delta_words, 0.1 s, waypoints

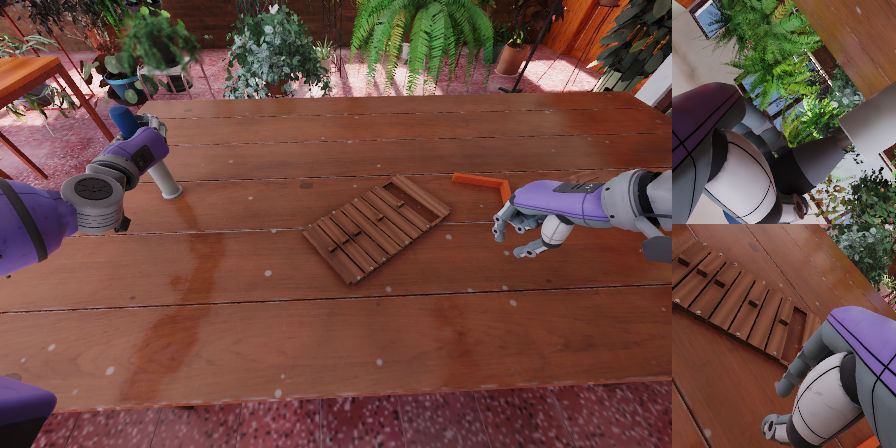R 276 339 245, 0 100 0, -53 0 85, 9, tips 15 30 124, 15 64 125, 7 44 74, -10 40 66. L -416 300 491, -68 -1 74, -74 -1 -68, 30, tips 16 -26 124, 21 -71 125, 4 -71 124, -12 -71 122. Base. Head 13 50. Camera 471, 0 77 64, 100 0 0

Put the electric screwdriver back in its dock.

R right 0 close 1t500501500i500499500m500500500r500500500 L left 1 down 5 tipaway 0 close 14t499474491i500515496m500508498r500503499 B500500500 E499500
